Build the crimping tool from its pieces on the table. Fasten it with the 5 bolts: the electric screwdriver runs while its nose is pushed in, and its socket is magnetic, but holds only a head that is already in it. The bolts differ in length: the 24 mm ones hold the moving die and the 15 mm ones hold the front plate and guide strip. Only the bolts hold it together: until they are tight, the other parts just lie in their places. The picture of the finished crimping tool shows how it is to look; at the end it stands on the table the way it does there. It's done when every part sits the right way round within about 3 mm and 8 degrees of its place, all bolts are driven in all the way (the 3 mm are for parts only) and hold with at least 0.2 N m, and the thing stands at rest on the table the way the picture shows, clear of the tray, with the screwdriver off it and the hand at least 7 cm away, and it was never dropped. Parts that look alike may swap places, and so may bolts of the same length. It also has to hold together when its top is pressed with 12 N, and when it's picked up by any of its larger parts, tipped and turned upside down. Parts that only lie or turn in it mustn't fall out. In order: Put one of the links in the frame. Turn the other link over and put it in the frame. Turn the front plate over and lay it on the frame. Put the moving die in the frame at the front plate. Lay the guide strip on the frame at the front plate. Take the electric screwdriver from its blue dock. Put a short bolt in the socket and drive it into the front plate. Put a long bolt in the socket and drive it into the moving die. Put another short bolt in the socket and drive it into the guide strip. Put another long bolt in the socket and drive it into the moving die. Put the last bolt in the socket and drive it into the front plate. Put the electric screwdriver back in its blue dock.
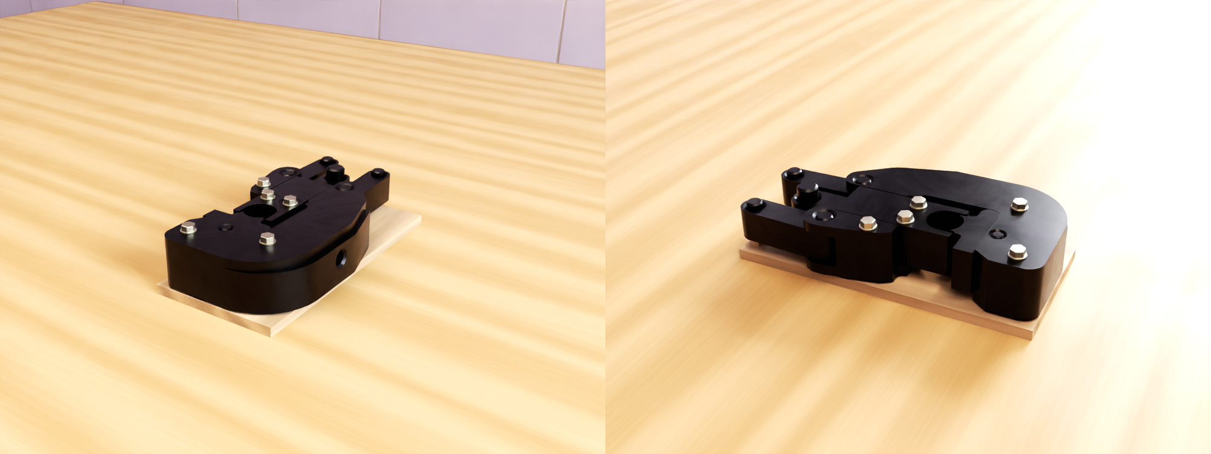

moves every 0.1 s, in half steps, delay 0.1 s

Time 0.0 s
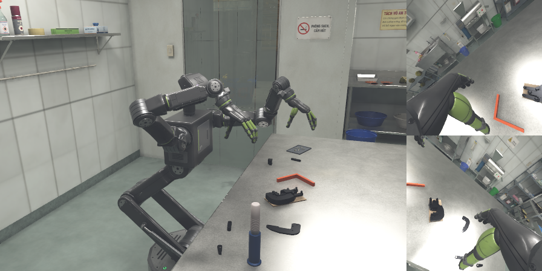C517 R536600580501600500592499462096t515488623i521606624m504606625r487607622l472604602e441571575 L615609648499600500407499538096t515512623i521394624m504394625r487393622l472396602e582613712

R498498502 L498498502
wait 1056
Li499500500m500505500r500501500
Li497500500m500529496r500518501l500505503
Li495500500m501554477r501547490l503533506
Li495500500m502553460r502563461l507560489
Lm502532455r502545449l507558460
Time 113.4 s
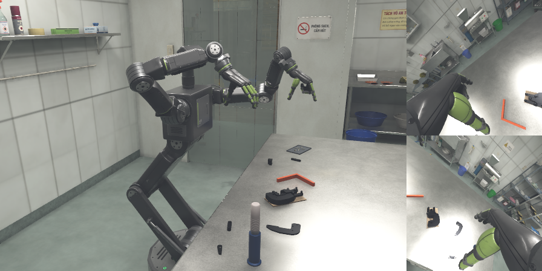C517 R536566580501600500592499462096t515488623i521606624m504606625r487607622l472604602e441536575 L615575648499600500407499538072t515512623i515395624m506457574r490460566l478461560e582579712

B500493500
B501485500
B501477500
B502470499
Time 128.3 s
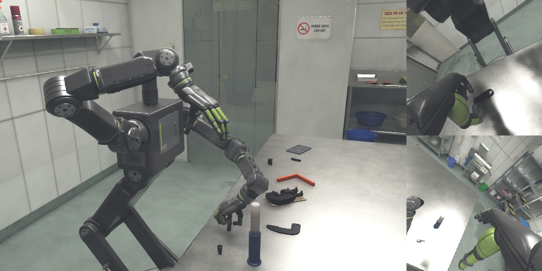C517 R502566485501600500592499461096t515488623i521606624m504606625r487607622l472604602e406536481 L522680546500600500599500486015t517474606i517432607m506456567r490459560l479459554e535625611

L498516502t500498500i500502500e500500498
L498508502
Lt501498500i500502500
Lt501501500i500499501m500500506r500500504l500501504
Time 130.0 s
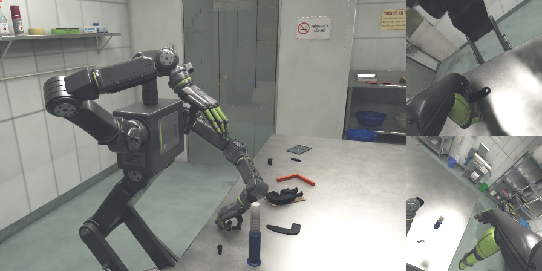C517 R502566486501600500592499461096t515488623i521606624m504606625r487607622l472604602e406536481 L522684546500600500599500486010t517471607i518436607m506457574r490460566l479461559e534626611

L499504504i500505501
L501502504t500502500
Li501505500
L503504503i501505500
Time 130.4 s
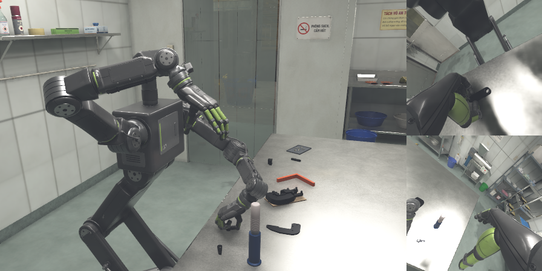C517 R501566485501600500592499461096t515488623i521606624m504606625r487607622l472604602e406536481 L522684546500600500599500486006t517469607i518439608m506457574r490460566l479461559e534626611

Lt500502500i501505500
Li500505500
Li500505500
Lt500497499i500502499
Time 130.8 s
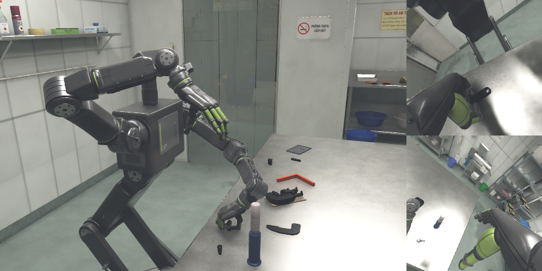C517 R501566486501600500592499461096t515488623i521606624m504606625r487607622l472604602e406536481 L521684546500600500599500486007t517472607i518443608m506457574r490460566l479461559e534626611

Lt501493498i501504498m500500498r500500498l500500498
Lt501490497i502507496m500500497r500500497
Lm500500497l501500497e467544497
Li501509496m500500497r500500497
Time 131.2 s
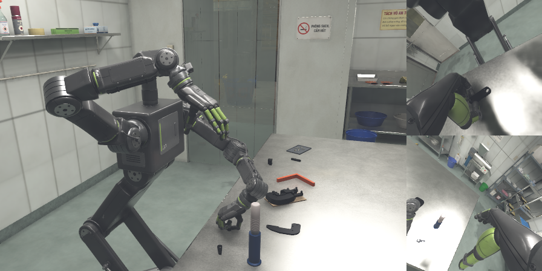C517 R502566485501600500592499461096t515488623i521606624m504606625r487607622l472604602e406536481 L522684546500600500599500486004t518469607i519442608m506457572r490460564l479461558e532629611

Lt500493496m500500497r500500497l501499497
L499496504m500500497
L500488502m500500497r500500497l500500498e509490502
L500476502m500500497l500500498e517480504
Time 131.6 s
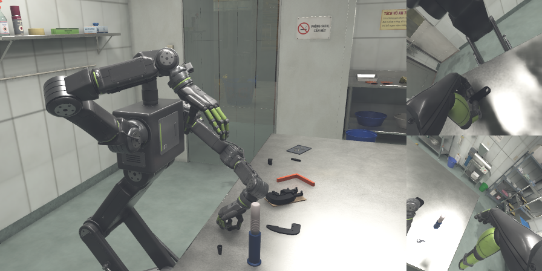C517 R502566486501600500592499461096t515488623i521606624m504606625r487607622l472604602e406536481 L522684547500600500599500486004t518468607i518442608m506457568r490460561l479460555e530631611

L498468502m500500497r500499497l500500498
L498466502i502510494m500500497l500499498
L498468502m500499498r500499498e513482501
L498480502r500499499l500499499
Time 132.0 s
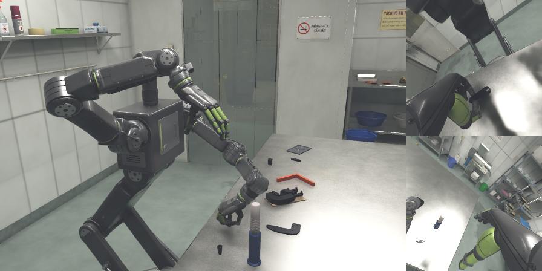C517 R502566485501600500592499461096t515488623i521606624m504606625r487607622l472604602e406536481 L522678547501600500599500487004t518468607i518442609m506457564r490459558l478460552e534627612

Lm500499499r500499499l500499499
L498498502m500499499
Lr499499499
Lr499499499
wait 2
Lt499494496r500499500
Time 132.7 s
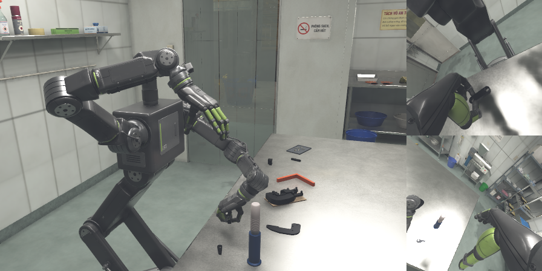C517 R502566485501600500592499461096t515488623i521606624m504606625r487607622l472604602e406536481 L522676547500600500599500487005t518468607i518442609m506455563r490458556l478458551e534626612

hold
hold
hold
hold
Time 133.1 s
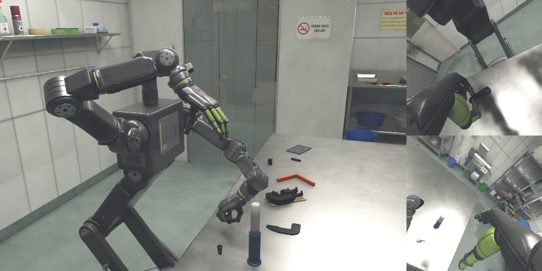C517 R502566485501600500592499461096t515488623i521606624m504606625r487607622l472604602e406536481 L522676547500600500599500486004t518468607i518442609m506455563r490457556l478458551e534626612

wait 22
Li502511494
hold
hold
hold
hold
hold
hold
hold
hold
hold
hold
hold
hold
hold
hold
hold
hold
Li502511493
hold
hold
hold
hold
Lt499494496
hold
L501492504
L499480504500498500500e511486502
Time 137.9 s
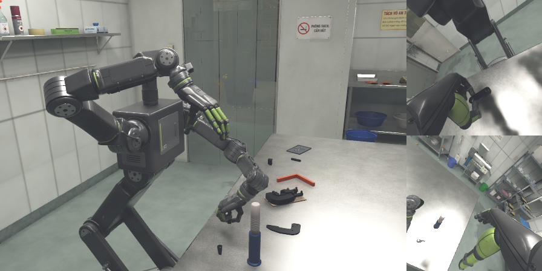C517 R502566485501600500592499461096t515488623i521606624m504606625r487607622l472604602e406536481 L522676547500600500599500486004t517468607i518442609m506455563r490457556l478458551e534626612

L506468507500494500500e519476510
L515460513500490500500
L528466524500482500500e522484536
L541480536498472500500
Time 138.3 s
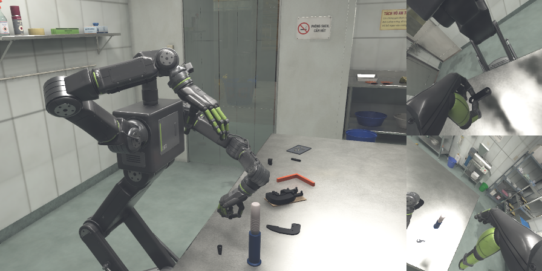C517 R502566485501600500592499461096t515488623i521606624m504606625r487607622l472604602e406536481 L524670548500600501600500492004t517468607i518442609m506455563r490457556l478458551e539622617

L549492544498466502500
L554496549500464502500
L556496551500464502500t499494497
L556496549498464502500
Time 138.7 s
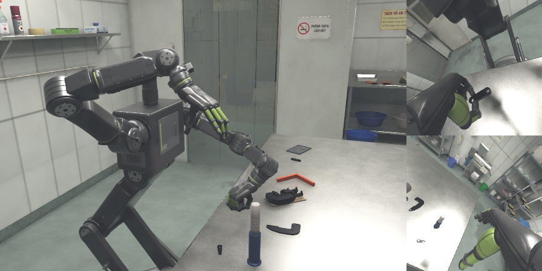C517 R502566486501600500592499461096t515488623i521606624m504606625r487607622l472604602e406536481 L535668558499600500598500517004t517468607i518442609m506455563r490457556l478458551e542623631

L554498547500464500500
L552496548500464500500
L552494548500462500500
L552494548498462502500
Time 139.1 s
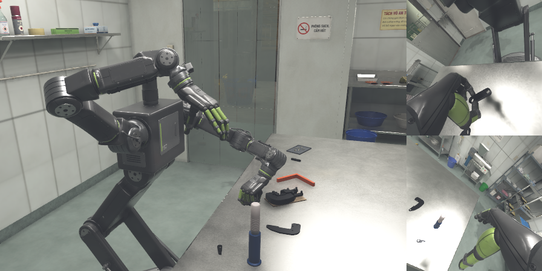C517 R502566485501600500592499461096t515488623i521606624m504606625r487607622l472604602e406536481 L546668567499600500592501540004t517468607i518442609m506455563r490457556l478458551e542623641

L554496547498464502500
L556496547500464500500
L556494547500464500500
L556496549500464500500
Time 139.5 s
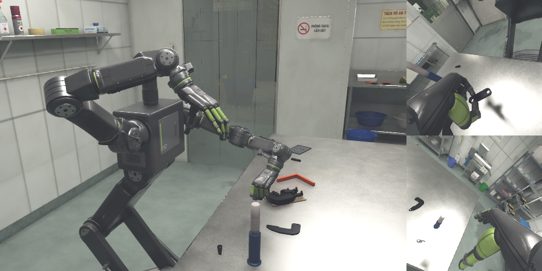C517 R502566486501600500592499461096t515488623i521606624m504606625r487607622l472604602e406536481 L559667578498600499574503567004t517468607i518442609m506455563r490457556l478458551e541622656

L556496549500464500500
L554496547500464500500
L552498548500464500500
L552498548500464500500
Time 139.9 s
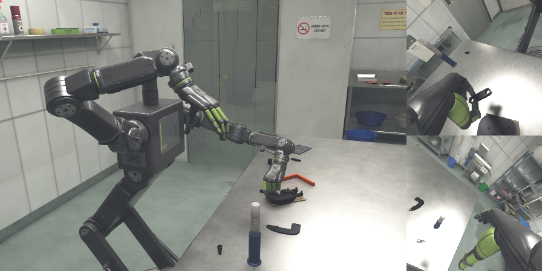C517 R502566486501600500592499461096t515488623i521606624m504606625r487607622l472604602e406536481 L571666588498600498554503584004t516468607i518442609m506455563r490457556l478458551e539621664

L552496548500464500500
L553494546498464500500
L553494546498464500500
L552494548500462502500
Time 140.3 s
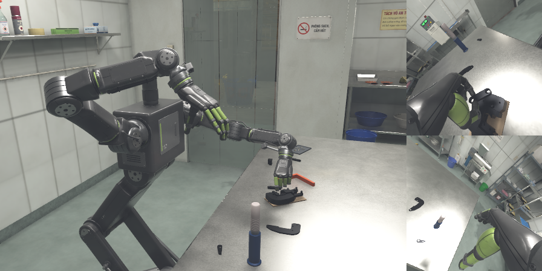C517 R502566486501600500592499461096t515488623i521606624m504606625r487607622l472604602e406536481 L581666597498600497532504595004t516468607i518442609m506455563r490457556l478458551e538620669

L552494550500462502500
L552496548500464500500t500494496e495486522
L551496546500464500500
L551494544500464500500
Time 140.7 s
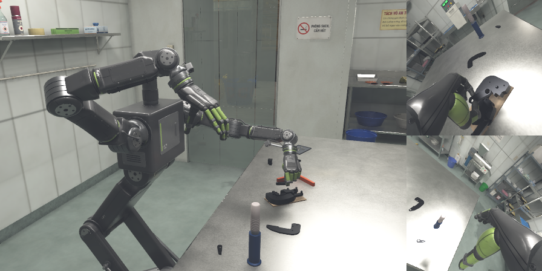C517 R502565486501600500592499461096t515488623i521606624m504606625r487607622l472604602e406536481 L594665608497600496501504600004t516468607i518442609m506455563r490457556l478458551e536617675

L546500541500466500500
L541510536500472500500
L528520526500480500500
L515526513500490498500t501494497
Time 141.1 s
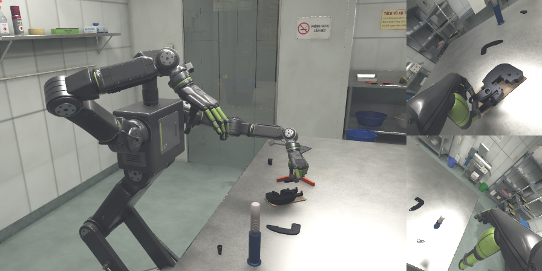C517 R502565486501600500592499461096t515488623i521606624m504606625r487607622l472604602e406536481 L604667616497600495478504597004t516468607i518442609m506455563r490457556l478458551e536617676

L505522505500496498500
L500510502
hold
hold
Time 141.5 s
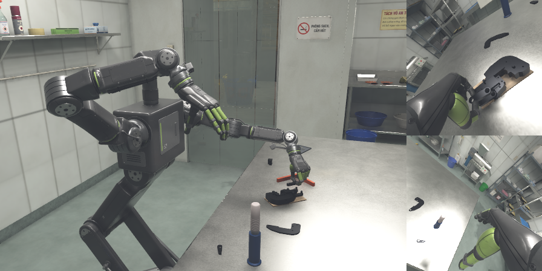C517 R502565486501600500592499461096t515488623i521606624m504606625r487607622l472604602e406536481 L606671618498600494475505597004t517468607i518442609m506455563r490457556l478458551e536618675

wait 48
L498498500
L496502499502496502500
L496504499503492503500
L496506499
